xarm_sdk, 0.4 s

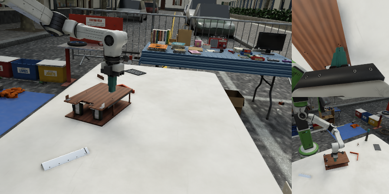R 789 166 889, 0 0 -100, 94 -33 0, 0. Base. Camera 1040 -853 1266, -8 93 -36, 99 12 7
arm.set_servo_cartesian([789.0, 166.4, 889.0, -179.9, 0.3, 70.6])
arm.set_gripper_position(1)
base.move(0.0, 0.0, 0.0)

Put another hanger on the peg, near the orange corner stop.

arm.set_servo_cartesian([825.6, 254.0, 888.3, -180.0, -0.1, 72.9])
arm.set_gripper_position(0)
